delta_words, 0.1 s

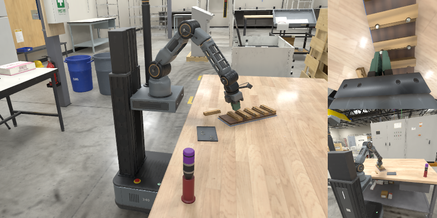R 391 559 1350, 30 95 12, 39 0 -92, 6. Base. Camera 616, -1 38 92, 100 3 0

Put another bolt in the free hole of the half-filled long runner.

R down 6 close 6 B500500500
